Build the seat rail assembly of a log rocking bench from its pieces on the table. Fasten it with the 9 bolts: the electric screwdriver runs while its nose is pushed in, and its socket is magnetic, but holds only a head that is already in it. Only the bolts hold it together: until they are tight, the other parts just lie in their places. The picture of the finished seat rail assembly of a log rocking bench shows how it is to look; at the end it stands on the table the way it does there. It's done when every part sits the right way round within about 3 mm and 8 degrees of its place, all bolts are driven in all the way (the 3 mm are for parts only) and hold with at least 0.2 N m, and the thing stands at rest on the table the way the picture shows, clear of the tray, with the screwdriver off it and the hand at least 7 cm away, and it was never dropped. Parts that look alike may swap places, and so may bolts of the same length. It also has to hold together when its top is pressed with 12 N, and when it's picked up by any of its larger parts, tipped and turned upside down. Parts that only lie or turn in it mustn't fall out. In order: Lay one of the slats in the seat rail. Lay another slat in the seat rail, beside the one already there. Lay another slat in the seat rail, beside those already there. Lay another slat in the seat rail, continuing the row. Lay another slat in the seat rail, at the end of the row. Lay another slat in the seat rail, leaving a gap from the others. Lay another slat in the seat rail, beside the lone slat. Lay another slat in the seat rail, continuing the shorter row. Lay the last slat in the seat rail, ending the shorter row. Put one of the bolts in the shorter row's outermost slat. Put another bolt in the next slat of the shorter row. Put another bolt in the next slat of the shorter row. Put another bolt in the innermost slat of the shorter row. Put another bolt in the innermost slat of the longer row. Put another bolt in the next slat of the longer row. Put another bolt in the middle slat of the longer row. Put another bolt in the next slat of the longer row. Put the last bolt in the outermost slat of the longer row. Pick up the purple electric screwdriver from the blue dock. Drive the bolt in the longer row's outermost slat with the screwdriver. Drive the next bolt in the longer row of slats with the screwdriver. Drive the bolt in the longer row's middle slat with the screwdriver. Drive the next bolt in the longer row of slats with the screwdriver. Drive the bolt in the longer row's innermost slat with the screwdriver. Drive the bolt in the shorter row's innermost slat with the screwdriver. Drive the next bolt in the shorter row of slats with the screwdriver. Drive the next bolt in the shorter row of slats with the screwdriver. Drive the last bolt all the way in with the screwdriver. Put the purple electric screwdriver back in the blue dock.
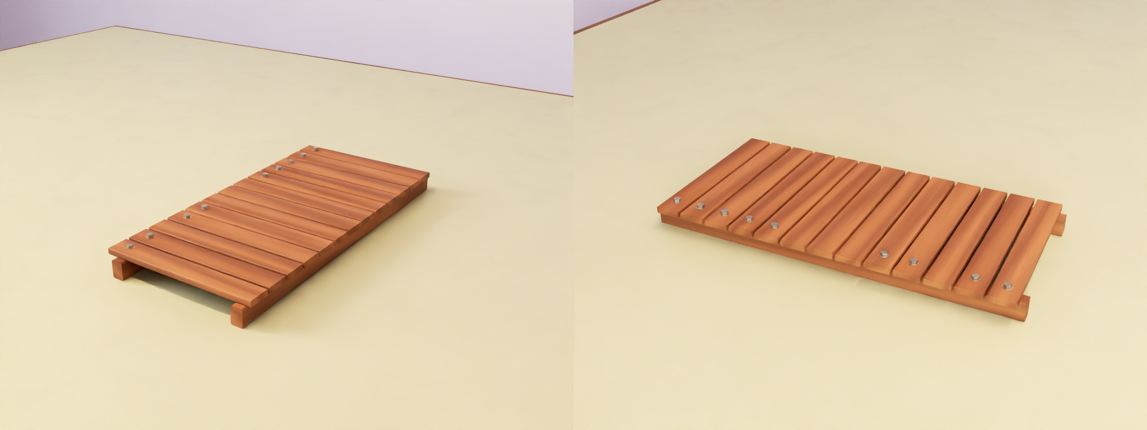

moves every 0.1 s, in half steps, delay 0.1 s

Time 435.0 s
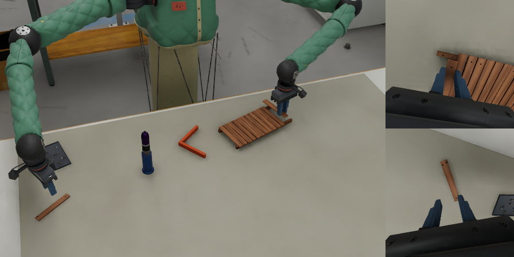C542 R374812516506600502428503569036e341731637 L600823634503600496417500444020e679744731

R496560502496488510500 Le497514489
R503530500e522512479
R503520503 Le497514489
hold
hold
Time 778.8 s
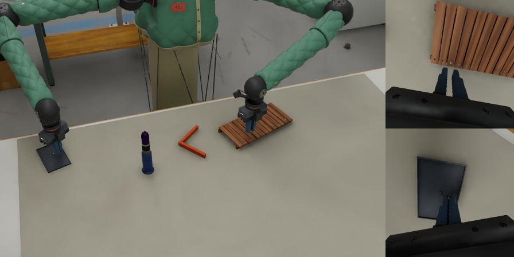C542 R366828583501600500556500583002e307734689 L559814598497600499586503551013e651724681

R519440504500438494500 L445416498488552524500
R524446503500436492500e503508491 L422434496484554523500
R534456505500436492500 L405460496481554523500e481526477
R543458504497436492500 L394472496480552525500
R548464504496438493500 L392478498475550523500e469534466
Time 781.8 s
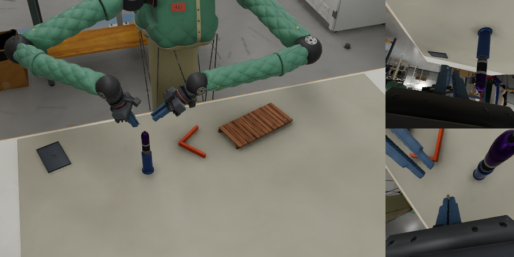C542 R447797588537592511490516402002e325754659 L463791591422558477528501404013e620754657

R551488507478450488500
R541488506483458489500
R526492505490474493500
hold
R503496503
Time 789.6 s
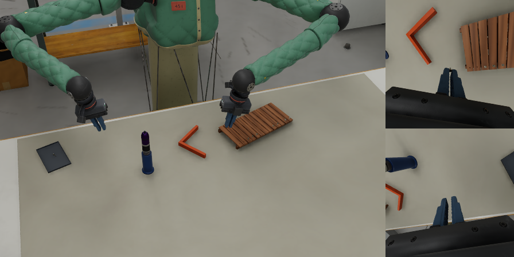C542 R412800584524597507403524498009e314741674 L539806595480598494596520519005e646727675

R445514498513564512500e493508510 L585550506515448475500
R446506493509564511500 L558554502509456478500e484502485
R448514498509562511500e495506509 L531564507507470484500
R446504496509562511500 L511540502501486493500
R446504496507564510500 L502524504
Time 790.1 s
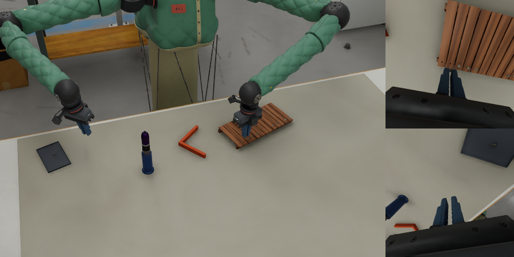C542 R397804582518598505418512556009e310739680 L555820595500600501583500556005e646726676

R448514500507564510500 L500514506500500500500
R446510499507564510500
R445508498507564510500
R445508498505564510500
R446512496505564510500
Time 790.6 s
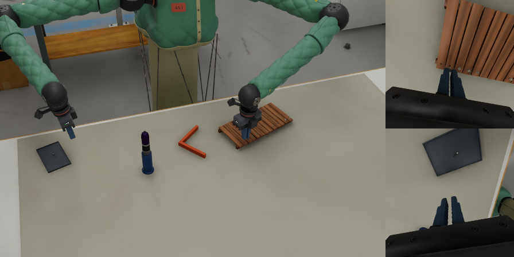C542 R382807581511599503463501593009e308735685 L555823595500600500583500556005e646727675

R448516498503564508500
R448518498503564508500 L501498501
R450522497502564510500
R456532497500566508500
R467542500499564507500
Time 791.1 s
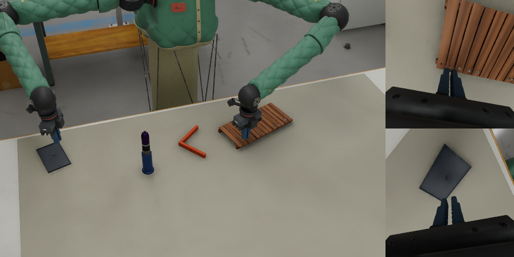C542 R367814580505600501524498597009e306732689 L555823595500600500583500556005e646727675

R477548501499560507500
R487548502500546506500
R496544502499526504500
R501528501499508501500
hold
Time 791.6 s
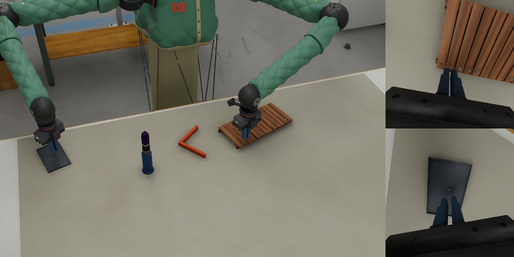C542 R363827580500600499560500580009e307734688 L555823595500600500583500556005e646727675

R500498503
hold
hold
hold
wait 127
R500502503 L500500503
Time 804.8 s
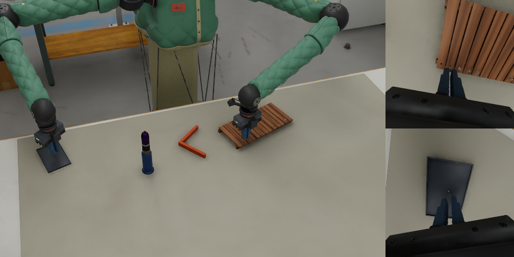C542 R363828580500600499560500580009e307735688 L555823595500600500583500556005e646727675

R500514506 L500508503
R500522506 L501512501
R500522503 L503510503
R501514501 L503506503
R501508501 L501504501
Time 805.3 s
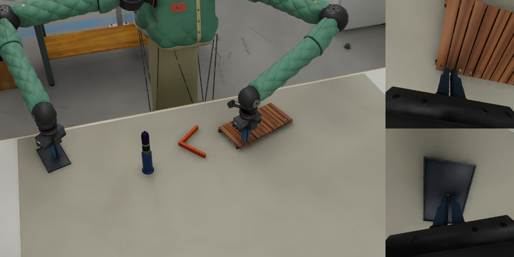C542 R362833580500600500560500580009e307736687 L555825595500600500583500556005e645729674

R500504503
R500500503
hold
hold
hold
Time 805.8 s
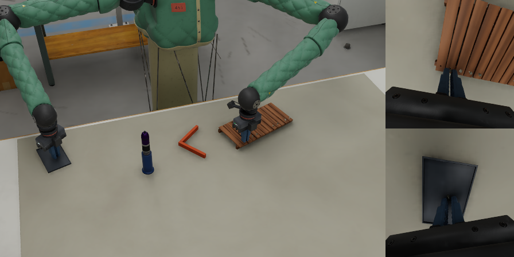C542 R362834580500600499560500580009e307736687 L555826595500600500583500556005e645729674

hold
hold
hold
hold
hold
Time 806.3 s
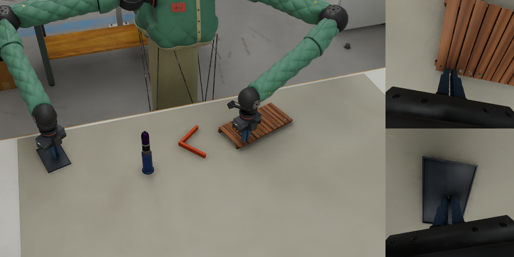C542 R362834580500600499560500580009e307736687 L555826595500600500583500556005e645729674

L501500501
hold
L502500504
L503500503
L503502503
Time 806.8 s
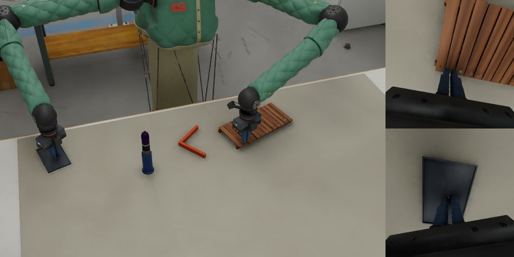C542 R362834580500600500560500580009e307736687 L555826595500600500583500556005e645729674

hold
L502500504
L500500503
hold
hold
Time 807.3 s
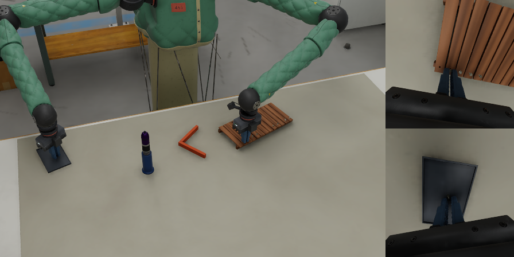C542 R362834580500600499560500580009e307736687 L555827595500600500583500556005e645730674

L501498501
hold
L500500503
hold
hold
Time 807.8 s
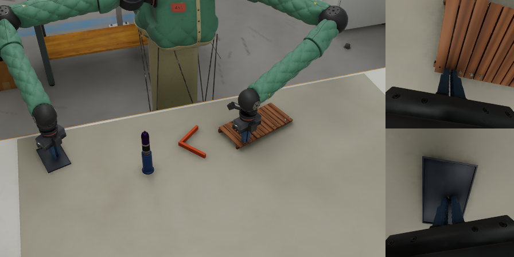C542 R362834580500600499560500580009e307736687 L555828595500600500583499556005e645730674

hold
L501500501
hold
hold
hold
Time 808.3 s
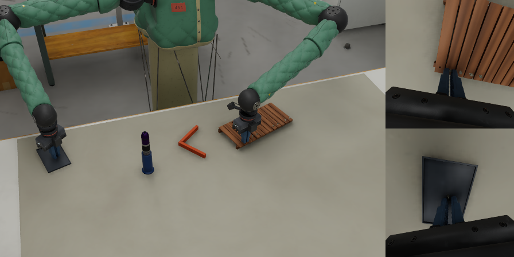C542 R362834580500600499560500580009e307736687 L555828595500600501583499556005e645730674

hold
hold
hold
hold
R501496501500500500491 L501500501500500500515
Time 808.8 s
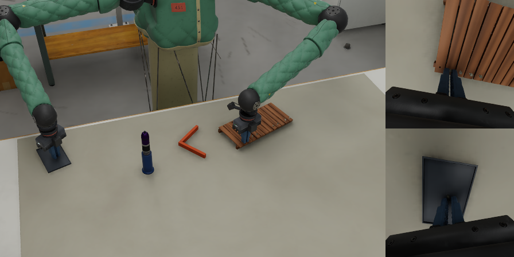C542 R362834580500600499560500580009e307736687 L555828595500600501583499556005e645730674

L501500501500500500505
hold
hold
hold
L500496503
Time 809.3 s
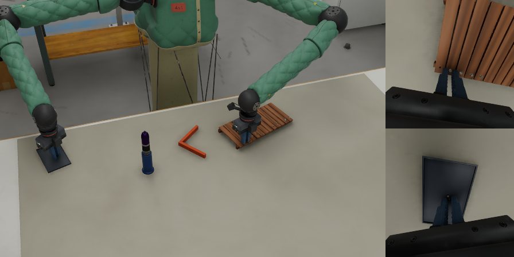C542 R362834580500600500560500580004e307736687 L555828595500600501583499556010e645730674

hold
hold
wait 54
R500484503500496500500 L500484503499502501500
R503460503499484499500 L500460503499506504500
R506436503498468496500 L494432503499516513504
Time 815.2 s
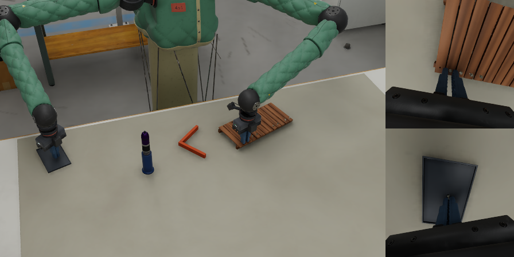C542 R362833580500600500559500581002e307736687 L555827595500600501583500555010e645730674

R511424505497450494500 L482410502498530523500e515486516
R523424508497438494500e500492500 L465402500498540528500
R537428507497434492500 L443404493495544531500
R551436504497434492500 L426414488493544531500
R564452505496436493500 L418432491491542533500
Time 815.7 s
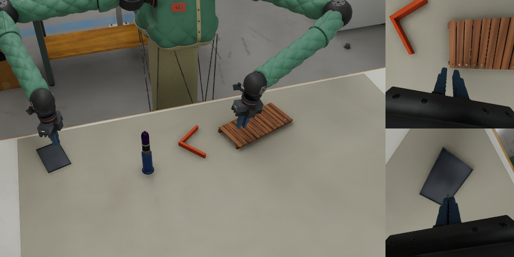C542 R367815581506600499516500599002e306731691 L547804594480598501594519530014e649725679

R569456505493436493500 L412432489488542533500
R575464507491434492500 L405434490486542533500
R577468509491434492500 L402434491481540535500e466538466
R577470509491434492500e516524463 L402438491480538533500
R575470507490436493500 L405438490479536535500
